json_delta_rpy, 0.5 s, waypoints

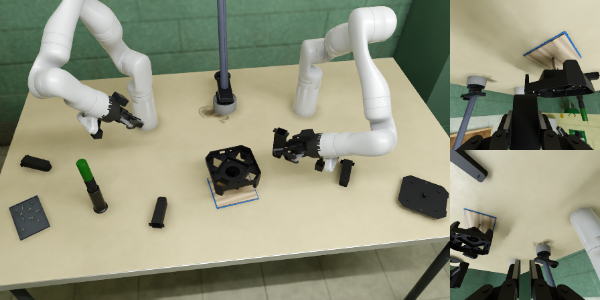R 354 -319 278, -34 54 -78, -84 -54 -1, 12. L 437 140 188, -50 -71 -50, 82 -57 0, 29. Camera 1292 -143 1121, -68 7 -73, 12 99 -1

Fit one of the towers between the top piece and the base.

{"right": {"position": {"x": 0.1, "y": 121.4, "z": 25.9}, "rotation": {"roll": -9.1, "pitch": -5.7, "yaw": 30.8}}, "left": {"position": {"x": 0.0, "y": 0.0, "z": 0.1}, "grip": 0.01}}
